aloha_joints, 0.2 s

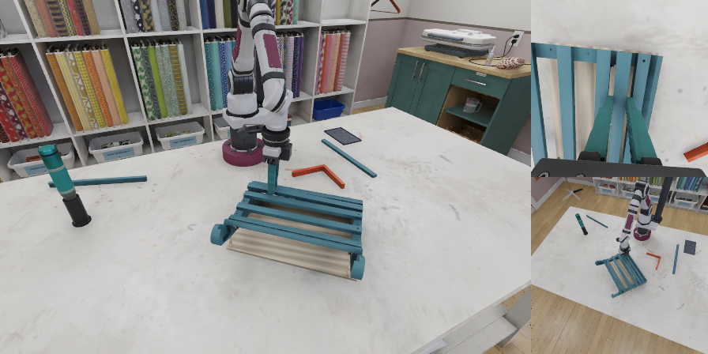R joints 8 28 111 -15 49 -68, 367 -57 108, -2 -2 -100, -75 66 0, 18. Camera 926 -336 564, -75 35 -56, 42 91 0
[0.136, 0.488, 1.931, -0.263, 0.858, -1.181, 0.23]

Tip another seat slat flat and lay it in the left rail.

[0.137, 0.489, 1.932, -0.260, 0.854, -1.183, 0.00]
